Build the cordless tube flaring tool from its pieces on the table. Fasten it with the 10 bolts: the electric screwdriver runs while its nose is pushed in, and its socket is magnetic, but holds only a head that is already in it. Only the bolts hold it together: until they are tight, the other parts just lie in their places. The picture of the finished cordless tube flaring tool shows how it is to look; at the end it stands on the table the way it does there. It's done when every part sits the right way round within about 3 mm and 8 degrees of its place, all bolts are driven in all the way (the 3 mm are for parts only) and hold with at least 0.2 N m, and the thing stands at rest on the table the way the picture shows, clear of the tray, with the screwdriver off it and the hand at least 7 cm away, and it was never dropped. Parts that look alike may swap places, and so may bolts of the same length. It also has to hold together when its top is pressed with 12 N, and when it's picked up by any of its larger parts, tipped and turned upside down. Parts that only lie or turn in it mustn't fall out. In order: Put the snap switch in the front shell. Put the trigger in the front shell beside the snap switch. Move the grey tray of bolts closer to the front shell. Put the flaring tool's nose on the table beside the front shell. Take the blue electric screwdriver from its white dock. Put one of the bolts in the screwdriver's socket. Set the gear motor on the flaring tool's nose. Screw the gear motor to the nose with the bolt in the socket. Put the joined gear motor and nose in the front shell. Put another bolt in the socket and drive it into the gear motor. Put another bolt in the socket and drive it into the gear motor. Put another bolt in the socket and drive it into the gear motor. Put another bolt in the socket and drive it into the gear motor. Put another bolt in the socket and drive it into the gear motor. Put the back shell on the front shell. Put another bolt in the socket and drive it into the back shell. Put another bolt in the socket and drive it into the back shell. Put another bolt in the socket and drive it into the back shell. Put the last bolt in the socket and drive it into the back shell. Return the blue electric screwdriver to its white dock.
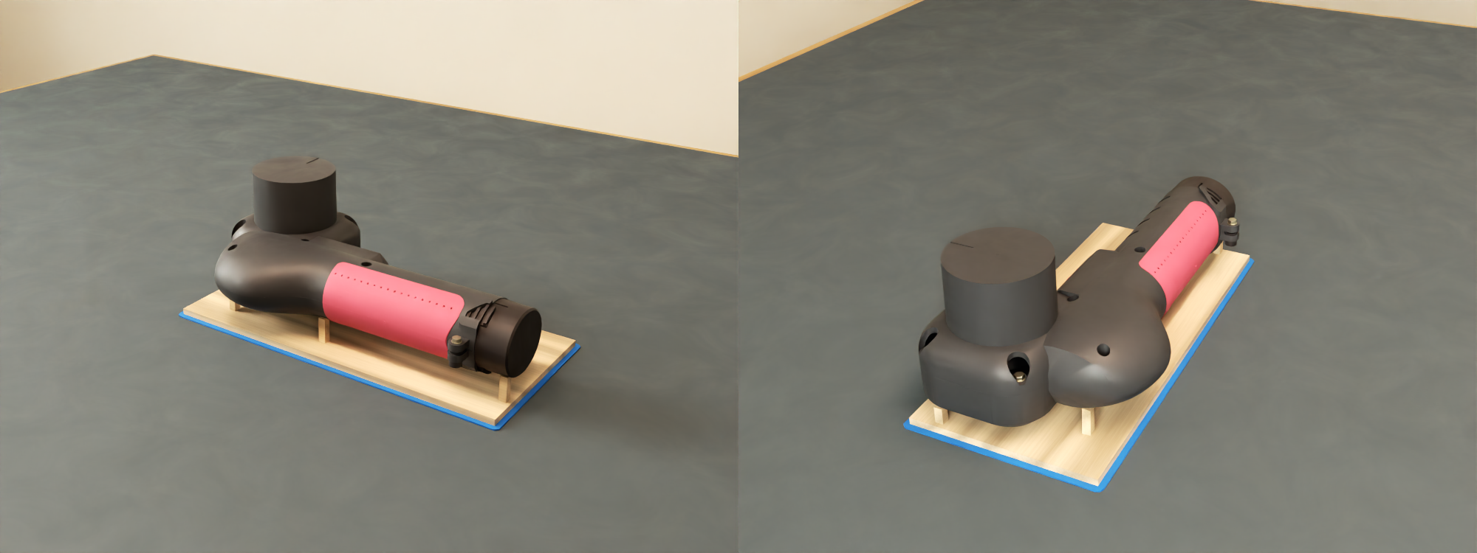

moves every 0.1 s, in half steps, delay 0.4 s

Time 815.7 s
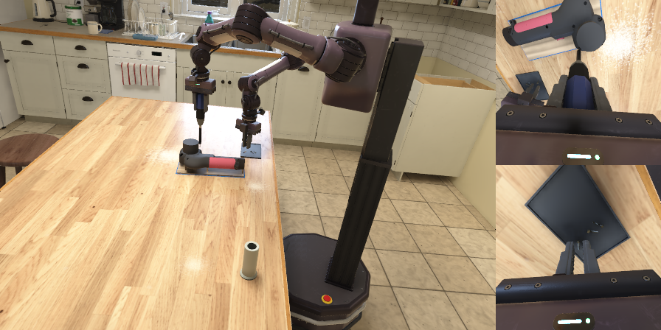C529 R514675607500600499580500440012e562580658 L464624578502600508404500529032e506532515

hold
hold
hold
hold
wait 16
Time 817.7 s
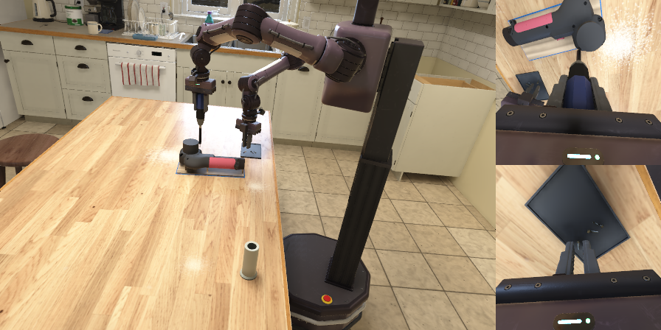C529 R514675607500600499580500440012e562580658 L464624578502600508404500529032e506532515

hold
hold
hold
hold
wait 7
